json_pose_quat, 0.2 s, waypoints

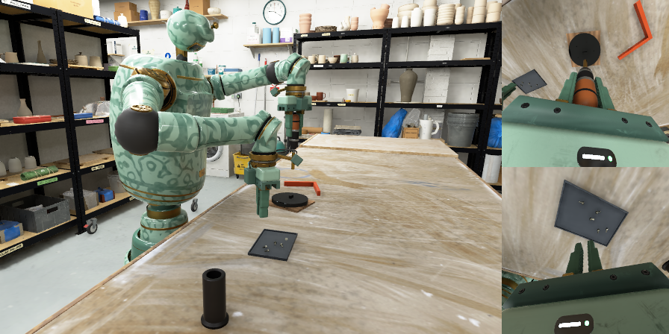R 423 -319 88, -1 0 -100, 48 -88 0, 10. L 480 5 250, 0 0 -100, 71 71 0, 32. Base. Camera 535 -1092 385, -18 96 -23, 98 18 0
{"right": {"position": [0.423, -0.319, 0.088], "rotation": [0.001, 0.969, 0.247, -0.003], "gripper": 0.010}, "left": {"position": [0.480, 0.005, 0.250], "rotation": [0.000, 0.383, 0.924, -0.002], "gripper": 0.032}, "base": [0.000, 0.000, 0.000]}

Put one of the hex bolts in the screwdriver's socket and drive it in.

{"right": {"position": [0.424, -0.334, 0.081], "rotation": [0.001, 0.981, 0.192, -0.004]}, "left": {"position": [0.479, 0.004, 0.251], "gripper": 0.022}}
